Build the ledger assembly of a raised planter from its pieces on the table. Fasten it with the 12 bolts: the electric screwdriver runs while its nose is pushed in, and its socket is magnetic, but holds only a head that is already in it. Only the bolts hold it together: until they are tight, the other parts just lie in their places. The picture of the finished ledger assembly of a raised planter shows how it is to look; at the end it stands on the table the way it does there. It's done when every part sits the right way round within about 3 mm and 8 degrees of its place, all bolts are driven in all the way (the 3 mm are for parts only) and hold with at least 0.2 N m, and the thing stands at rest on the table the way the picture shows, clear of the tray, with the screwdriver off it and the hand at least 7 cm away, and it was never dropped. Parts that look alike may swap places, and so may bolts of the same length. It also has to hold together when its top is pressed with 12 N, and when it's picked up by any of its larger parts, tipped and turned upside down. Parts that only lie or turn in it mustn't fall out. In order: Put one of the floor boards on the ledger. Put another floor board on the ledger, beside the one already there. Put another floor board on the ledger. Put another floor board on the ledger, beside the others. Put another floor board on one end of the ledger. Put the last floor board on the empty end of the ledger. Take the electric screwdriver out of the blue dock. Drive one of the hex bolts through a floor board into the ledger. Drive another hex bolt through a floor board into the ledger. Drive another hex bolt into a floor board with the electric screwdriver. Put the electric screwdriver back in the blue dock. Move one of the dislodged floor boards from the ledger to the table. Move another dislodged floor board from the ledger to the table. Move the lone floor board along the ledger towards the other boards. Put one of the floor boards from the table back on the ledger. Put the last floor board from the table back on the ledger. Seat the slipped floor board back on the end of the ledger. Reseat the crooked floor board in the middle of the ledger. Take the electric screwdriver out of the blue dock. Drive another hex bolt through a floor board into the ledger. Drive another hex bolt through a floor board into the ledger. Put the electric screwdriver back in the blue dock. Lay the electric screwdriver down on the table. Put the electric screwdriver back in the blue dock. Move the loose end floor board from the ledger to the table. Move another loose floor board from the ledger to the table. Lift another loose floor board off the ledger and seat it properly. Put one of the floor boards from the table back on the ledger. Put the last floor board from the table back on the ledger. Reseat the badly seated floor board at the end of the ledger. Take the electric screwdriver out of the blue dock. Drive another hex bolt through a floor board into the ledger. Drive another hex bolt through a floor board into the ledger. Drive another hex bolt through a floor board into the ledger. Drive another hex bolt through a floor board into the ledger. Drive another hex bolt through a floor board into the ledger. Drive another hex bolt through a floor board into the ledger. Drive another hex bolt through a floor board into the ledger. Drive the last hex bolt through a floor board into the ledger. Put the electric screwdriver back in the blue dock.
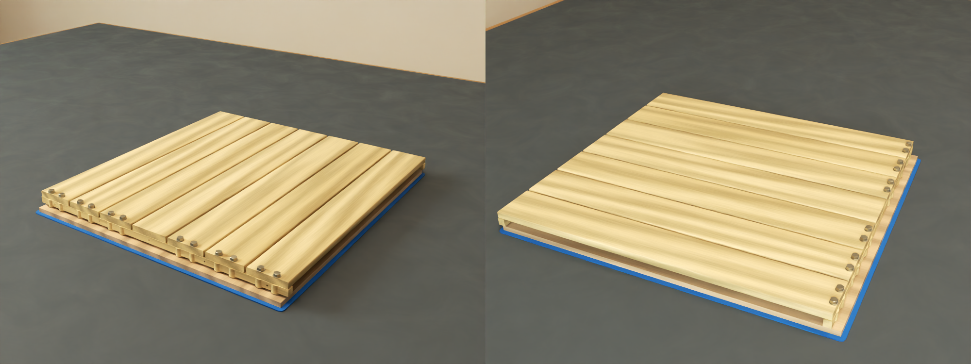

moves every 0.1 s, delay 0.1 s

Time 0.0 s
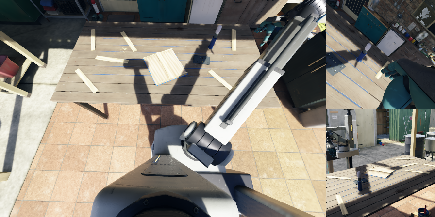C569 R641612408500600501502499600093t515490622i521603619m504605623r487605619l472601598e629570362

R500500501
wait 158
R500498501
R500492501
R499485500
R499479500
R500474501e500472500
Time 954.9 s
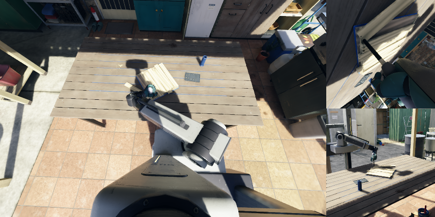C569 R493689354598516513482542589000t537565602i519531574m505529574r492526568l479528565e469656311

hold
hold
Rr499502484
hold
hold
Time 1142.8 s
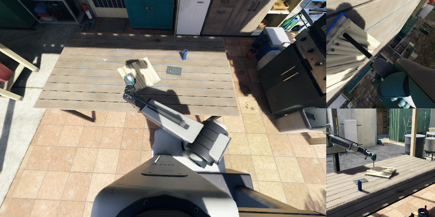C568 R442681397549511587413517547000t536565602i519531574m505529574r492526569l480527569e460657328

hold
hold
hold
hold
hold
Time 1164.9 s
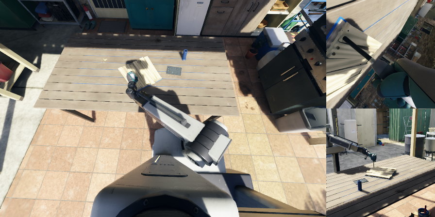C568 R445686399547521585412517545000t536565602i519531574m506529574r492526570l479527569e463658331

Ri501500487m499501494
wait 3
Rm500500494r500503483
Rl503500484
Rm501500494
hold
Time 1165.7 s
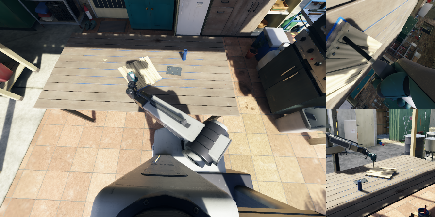C568 R444686399548521585412517545000t536565602i519531574m505529574r492526570l479527569e463657332

Rt498503498
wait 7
Rl504500484
hold
hold
hold
hold
hold
Rl503501484
hold
hold
Rl504501484
Rl503500485
Rl503501484
Rl504501484
Rl504501484
Rl503500485
hold
hold
hold
Rl504501484
Rl503501484
Rl504501484
Rl503500485
Rl503501484
hold
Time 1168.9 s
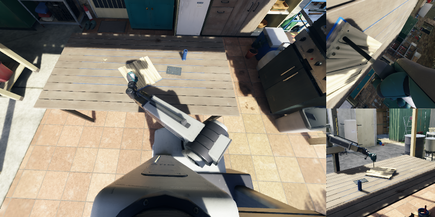C568 R445686399548521585412517545000t536565601i519531574m506529574r492526570l479527568e463657332

Rl504501484
Rl503500485
hold
hold
hold
hold
Rt498504498
hold
Rl504501485
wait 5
R509509513494501507500
R509510513493501507500
R509510513493502507500i500500487
R509510512493502507500
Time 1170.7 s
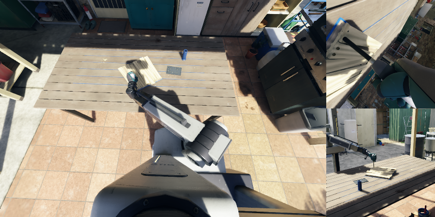C569 R445686399548522585412517545000t536565602i519532574m506529574r492526570l479527568e463657332

R509510512493501507500
Ri501500487l503500485
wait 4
Ri502500486r501503483
hold
hold
R509510512492501508500
hold
R509511512492501508500
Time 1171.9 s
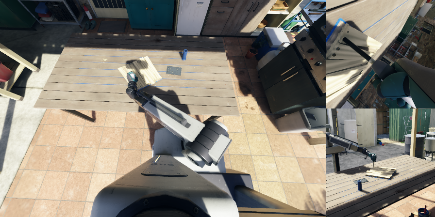C569 R445686399547524585412517544000t536565602i519532574m506529574r492526570l479527568e463657332

R509511511491501508500l504501485
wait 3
Ri502500485
Rm500501493
hold
Ri501500484
R509511512491502508500
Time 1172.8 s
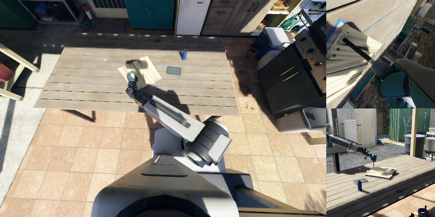C569 R445686399547524585412517544000t536565602i519531574m505529574r492526570l479527568e463657332

R509511512490501509500
R509511511490501509500m501500492
R510511511490501509500
Ri502501483
hold
Rr501503484
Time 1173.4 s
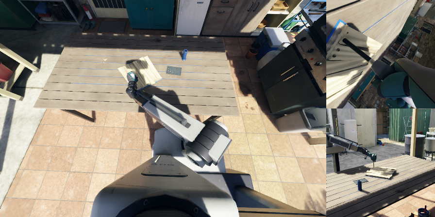C569 R445686399547525585412516544000t536565602i519531575m506529575r492526570l479527568e463656332

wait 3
Rm500500491
R509511511489501509500
R509512511488501509500
R509512512488501510500
R509512512488502510500r500503483
Ri502500482
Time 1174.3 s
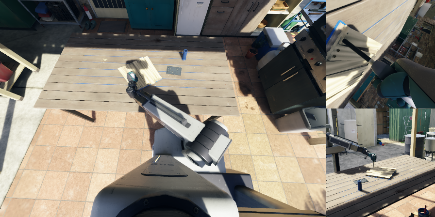C569 R445686399547526584412516544000t536565602i519532575m505529575r492525570l479527568e463656332

hold
hold
Rl503501485
Rm501501490
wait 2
R509513511488501510500
R509513511487501510500
R510513511487502510500
R510514511487502511500i501500481r501503484
hold
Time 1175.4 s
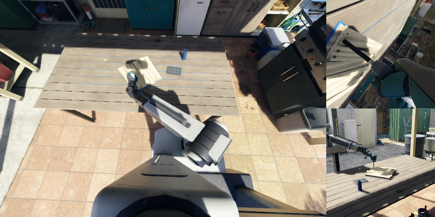C569 R445687399547528584412516544000t536565602i519531576m506529575r491525570l479527568e463656332

R510513511487501510500m500501489
hold
hold
R509513511
Rm501501488
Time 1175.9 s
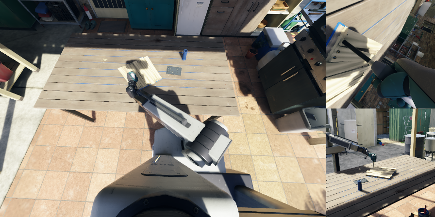C569 R445687399547528583412516544000t536565602i519531576m505529575r491525570l479527568e463656332

Ri502500480
R510513511487501510500
hold
R510513512486501511500t498502499i502499480l504501485
Rt498501500
R509513512487500510500m502501487r502503483
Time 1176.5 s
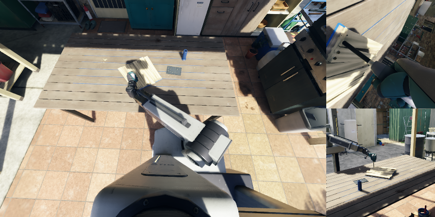C569 R445687399548531582412516545000t535565602i519531578m505529576r491525571l479527568e463655333

Ri503499479m502501486r502503483
Rt498503498
Rt498504498
Rm502502485
Rt498504497
Rt498505497m502502484
hold
Rt497505497
Rm502503483l505501485
hold
Rt497505497r503503483
hold
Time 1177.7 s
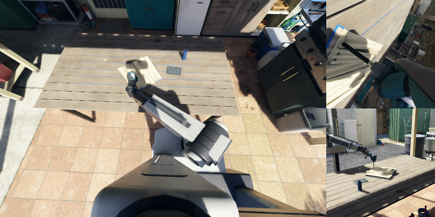C568 R444687399548531582412516545000t534565602i519531578m506529576r492525571l479527568e463655333

Ri503498478
Rt497506496r502503483
hold
Rm502502483
hold
hold
Ri502499478
hold
Rm501502482
Rr501503483
Rt498506497
Rl504501485
hold
Rm502502482
hold
Rr501503482
hold
Rt497506496
hold
hold
hold
Rt497506496l504501486
hold
Rm501502481
hold
Rt498506496
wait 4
R510512512
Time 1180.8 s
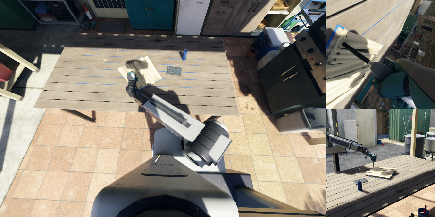C568 R445687399548531582412516545000t535565602i519531578m505529576r492525571l479527568e463655333

R511511511489500509500l503501486
R512509509491500509500
R513508508491500509500
R513508508490500509500i502498478
Rt498503498i502499478
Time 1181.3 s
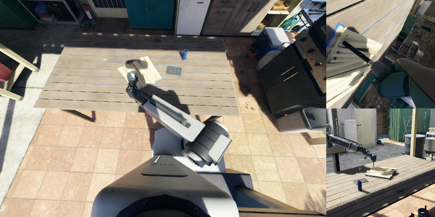C569 R445686398548528583412516545000t535566601i519531577m506529575r492525570l479527568e464655331

R512510508489500510500t499500500l504501486
R511511508t499499501
hold
Rt499501500l503501485
Rl504501485
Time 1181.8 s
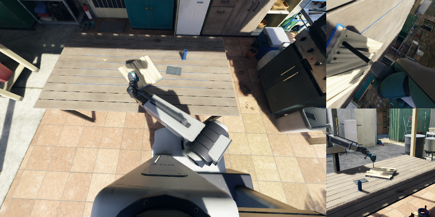C569 R447686399548528583412515545000t536564602i519531577m506529575r492525571l479527568e465655331

R507510504489500510500
R509511505490500511500
R511511504490500512500
R512512504m501502481
R510511505490499511500i501499478
